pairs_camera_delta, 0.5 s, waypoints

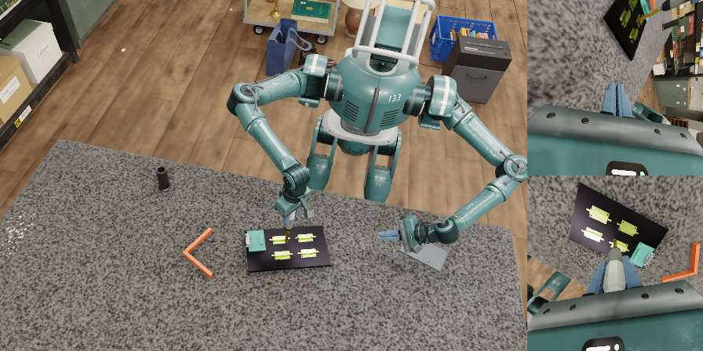R 85 132 1394, -4 61 79, -74 52 -44, 27. L 398 203 1474, -79 15 60, -26 -96 -10, 2. Base. Camera 1359, 3 -62 -79

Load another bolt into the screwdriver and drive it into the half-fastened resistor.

R: position x=+0 y=+3 z=+4 rotation rx=+0.0 ry=+0.2 rz=-0.1 grip=-27 | L: position x=-81 y=-21 z=-6 rotation rx=-35.7 ry=-12.9 rz=+35.4 grip=+1
